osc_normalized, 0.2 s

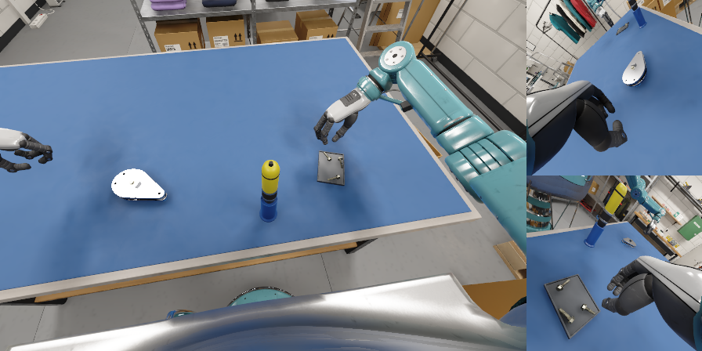R 530 -253 845, -9 9 -99, -11 99 10, 17, tips 15 31 125, 21 63 125, 4 63 125. L 530 500 864, 0 0 -100, -36 93 0, 9, tips 17 -30 107, 18 -64 108, 7 -44 74. Base. Head -8 58. Camera 157 -10 1295, 52 -7 -85, -14 -99 0

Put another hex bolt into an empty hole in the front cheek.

[-0.008, -0.034, -0.097, -0.082, -0.095, 0.133, 0.65, 0.000, 0.000, 0.000, 0.000, 0.000, 0.000, 0.000, 0.000, 0.000, 0.000, 0.000, 0.000, 0.000, 0.000, 0.000, 0.81, 0.000, 0.000, 0.000, 0.000, 0.000, 0.000, 0.000, 0.000, 0.000, 0.000, 0.000, 0.000, 0.000, 0.000]
